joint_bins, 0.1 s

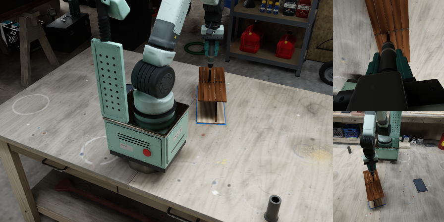R joints 11 26 7 106 -5 49 -23, 458 -76 285, 0 -1 -100, 37 -93 1, 31. Camera -927 -554 1003, 72 37 -58, 45 -89 -1

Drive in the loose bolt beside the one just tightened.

128 128 128 128 128 128 128 1
